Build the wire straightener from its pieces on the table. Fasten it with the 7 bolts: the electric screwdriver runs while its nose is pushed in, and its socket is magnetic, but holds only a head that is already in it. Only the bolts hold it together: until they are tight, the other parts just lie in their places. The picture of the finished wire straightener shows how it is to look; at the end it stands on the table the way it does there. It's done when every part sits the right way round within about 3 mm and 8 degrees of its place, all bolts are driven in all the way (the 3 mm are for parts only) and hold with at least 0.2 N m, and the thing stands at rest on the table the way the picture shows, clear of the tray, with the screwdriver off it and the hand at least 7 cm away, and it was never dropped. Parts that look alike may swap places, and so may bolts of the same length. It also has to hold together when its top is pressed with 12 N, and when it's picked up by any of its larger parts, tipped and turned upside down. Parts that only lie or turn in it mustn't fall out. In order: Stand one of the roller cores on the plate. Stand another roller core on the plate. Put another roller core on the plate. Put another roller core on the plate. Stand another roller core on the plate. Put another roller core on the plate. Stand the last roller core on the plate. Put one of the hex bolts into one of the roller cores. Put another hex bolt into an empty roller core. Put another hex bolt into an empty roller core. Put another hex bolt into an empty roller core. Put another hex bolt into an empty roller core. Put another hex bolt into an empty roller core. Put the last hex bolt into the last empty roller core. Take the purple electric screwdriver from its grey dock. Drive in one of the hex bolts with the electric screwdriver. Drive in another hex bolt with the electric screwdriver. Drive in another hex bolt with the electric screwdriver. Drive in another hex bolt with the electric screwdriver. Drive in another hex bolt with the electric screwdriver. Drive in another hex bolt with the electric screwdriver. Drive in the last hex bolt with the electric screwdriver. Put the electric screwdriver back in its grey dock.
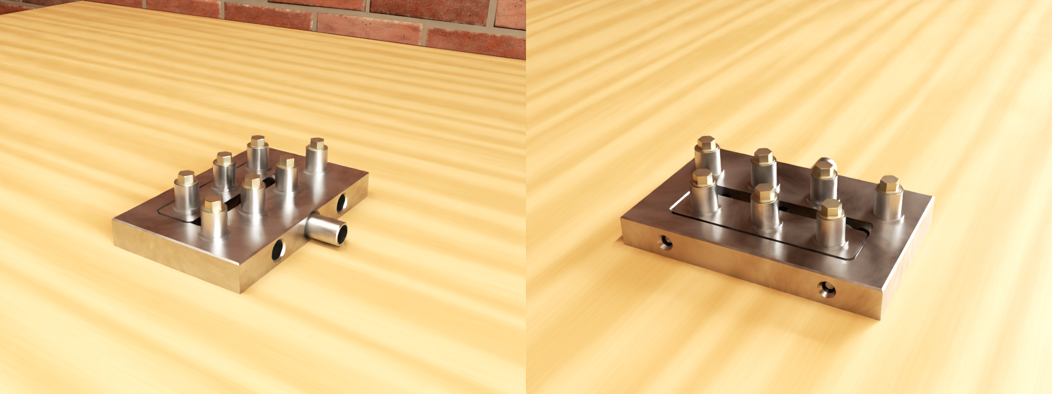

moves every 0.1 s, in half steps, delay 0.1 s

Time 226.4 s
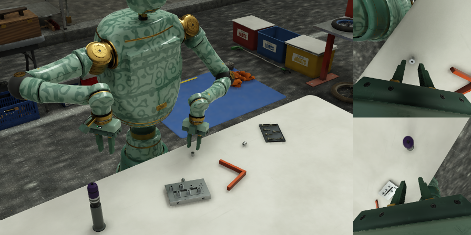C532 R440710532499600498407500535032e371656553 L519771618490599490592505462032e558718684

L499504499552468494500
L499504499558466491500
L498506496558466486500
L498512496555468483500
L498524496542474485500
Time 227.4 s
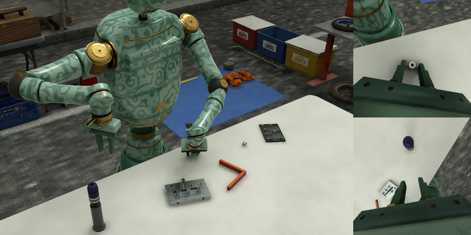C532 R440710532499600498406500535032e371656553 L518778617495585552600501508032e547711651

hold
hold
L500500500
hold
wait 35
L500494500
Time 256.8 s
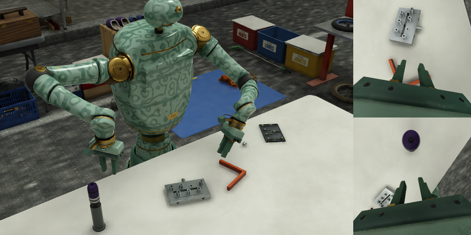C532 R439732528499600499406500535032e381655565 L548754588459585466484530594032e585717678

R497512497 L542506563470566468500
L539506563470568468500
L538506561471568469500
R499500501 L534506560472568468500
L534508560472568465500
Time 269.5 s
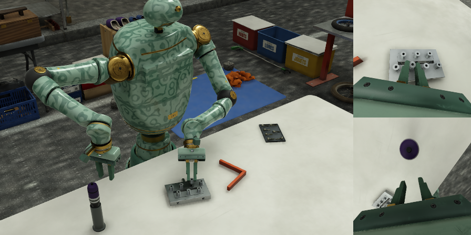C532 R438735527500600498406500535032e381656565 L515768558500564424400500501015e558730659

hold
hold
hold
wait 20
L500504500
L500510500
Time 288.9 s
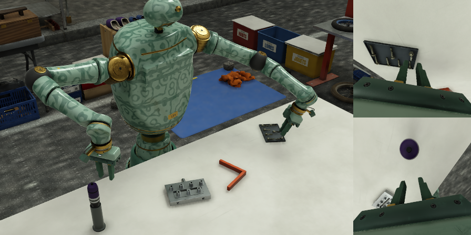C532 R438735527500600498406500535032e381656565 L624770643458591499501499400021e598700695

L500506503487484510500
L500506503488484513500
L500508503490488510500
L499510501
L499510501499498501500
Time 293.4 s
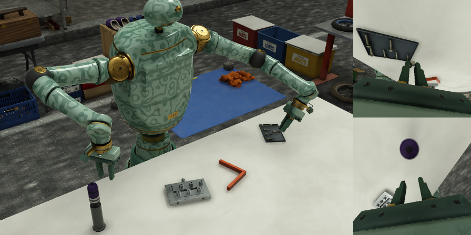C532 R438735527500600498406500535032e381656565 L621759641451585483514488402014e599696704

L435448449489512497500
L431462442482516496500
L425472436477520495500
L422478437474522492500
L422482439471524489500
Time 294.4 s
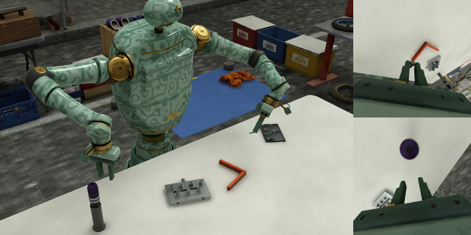C532 R438735527500600498406500535032e381656565 L582746610457583466469451419014e597702701

L422502434467530479500
L421506435468530478500
L421506438468528475500
L424502441468530475500
L425502442470530474500
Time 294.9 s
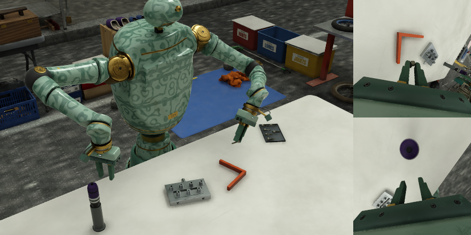C532 R438735527500600498406500535032e381656565 L557746590463579452435441453014e591712688

L425504439468528472500
L424504438470528471500
L422502436471528469500
L425502439472526468500
L428504442472524468500
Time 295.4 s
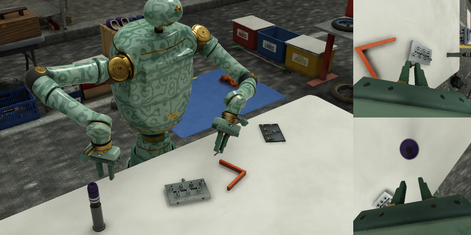C532 R438735527500600498406500535032e381656565 L536747573469574440411455490014e581719673

L428508442472524468500
L429510441474524467500
L428512439477522467500e442514445
L425516442480520469500
L427526443482518472500
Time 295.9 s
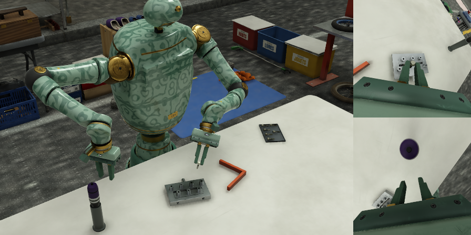C532 R438735527500600498406500535032e381656565 L517749558475567430403481516014e566723657

L430532443484514476500
L447540454488508483500
L468548472494504492500
L486540489
L497526497
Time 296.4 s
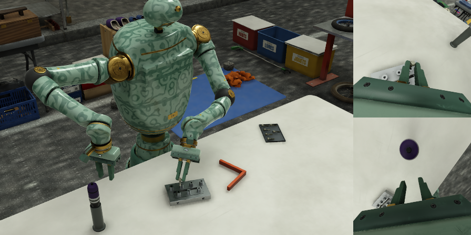C532 R438735526500600498406500535032e381656565 L502759546478563426404498527014e553724649

L500514500
L501506501
hold
hold
hold
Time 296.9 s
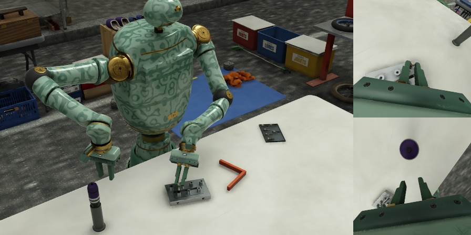C532 R438735527500600498406500535032e381656565 L502761546479563426404498526014e553724649

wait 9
L497502500
L494506500
L497508500
L499506501
L499504501
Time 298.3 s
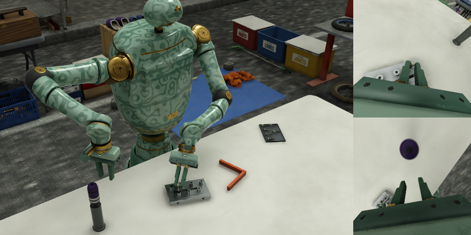C532 R438735527500600498406500535032e381656565 L502763546479564426404499526014e552725649

L500502500
L499500499
L499500499
L499502501
L499502501
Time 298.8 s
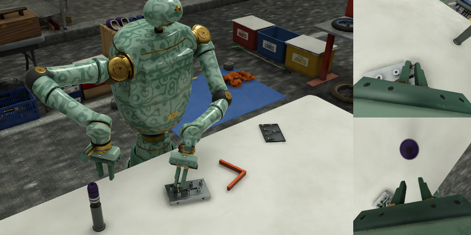C532 R438735527500600498406500535032e381656565 L501764545479563426404498526014e551725649

hold
L501504501
L501506501
L501510501
L501514501
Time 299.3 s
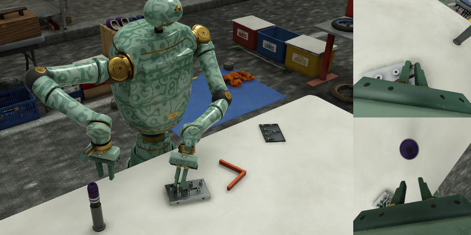C532 R438734527500600498406500535032e381656565 L501764546478563425404498527014e551725649

L500500500500500500500
L500500500503500500500
hold
hold
hold
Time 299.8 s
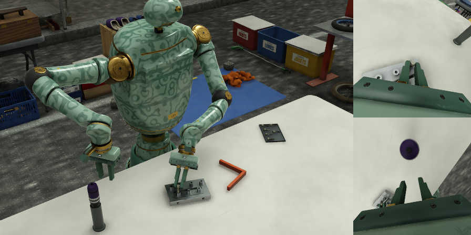C532 R438735527500600498406500535032e381656565 L501764546478563426404498527014e551725649

hold
hold
hold
hold
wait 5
L501498501501500499500
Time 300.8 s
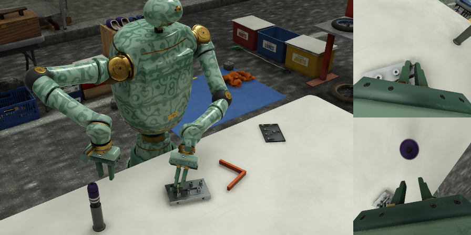C532 R438735527500600498406500535032e381656565 L501764545478563426404498527014e551725649

L500496503
L499496501501500499500
L501496501
L501498501
hold
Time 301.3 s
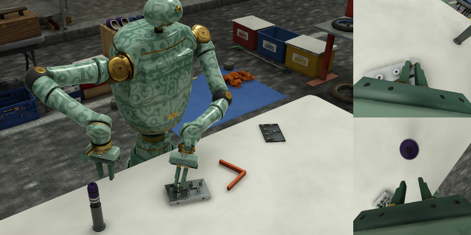C532 R438735527500600498406500535032e381656565 L502763546479564426404499526014e552724648

L500502500
hold
L500502503
hold
hold
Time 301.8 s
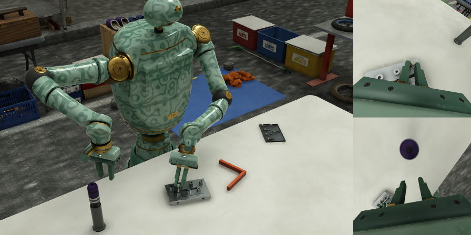C532 R438735527500600498406500535032e381656565 L502764546479564426404499527014e552725649

L500504500
L500506500
L499508501
L499512501
L500516500
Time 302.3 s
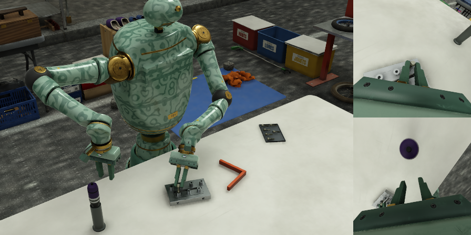C532 R438734527500600498406500535032e381656564 L502764546479563425404499526014e552725649

L500500500
hold
hold
hold
hold
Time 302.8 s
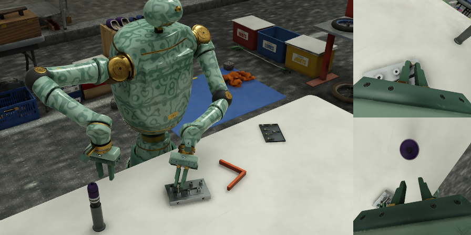C532 R438735527500600498406500535032e381656565 L502764546479564426404499526014e552725648

hold
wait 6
L501498501
L501496501
L501492501
L500492500
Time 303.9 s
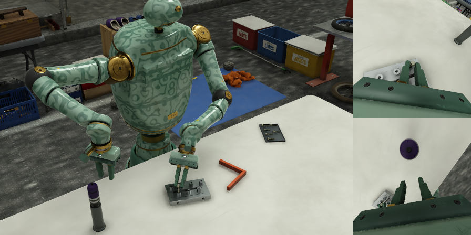C532 R438735527500600498406500535032e381656565 L502763546479564426404499527014e552724648

L500496500
L503498508
L509498520
L511498532
L508496541
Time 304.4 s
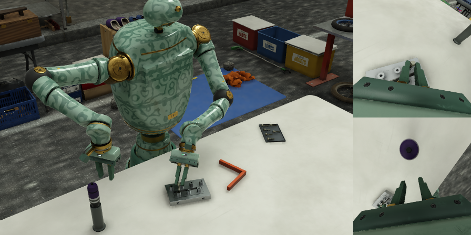C532 R438735527500600499406500535032e381656565 L503762550479564426404499526014e555726651

L506498534
L505500521
hold
hold
hold
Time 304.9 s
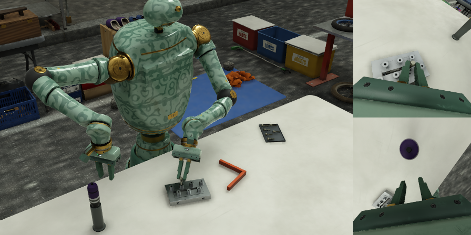C532 R438735527500600498406500535032e381656565 L504762555479564426404499526014e558727655

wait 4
L500498503
hold
hold
L500500500
hold
hold
hold
L498498493501500501500
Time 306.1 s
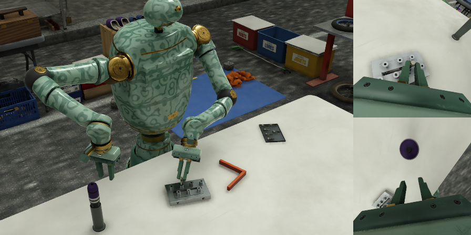C532 R438735527500600498406500535032e381656565 L504762555479564426404499526014e558727655

L495496485500500503500
L491496472501500504500
L491502461503500506500
L491502463502500507500
L495502476
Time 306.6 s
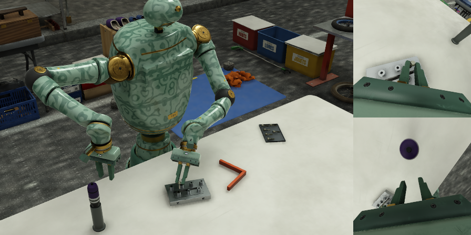C532 R438735526500600498406500535032e381656565 L502762546476564427404493526014e554724649

L497502489
hold
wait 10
L499500501
hold
L499502501
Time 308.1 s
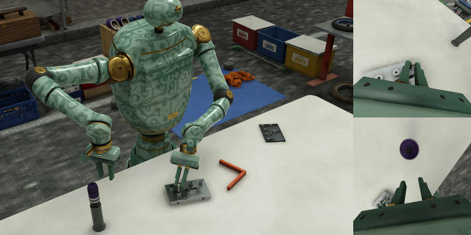C532 R438735527500600498406500535032e381656565 L502763545476564427404494526014e553723648

hold
L500502503
L500502503
L499502501
hold
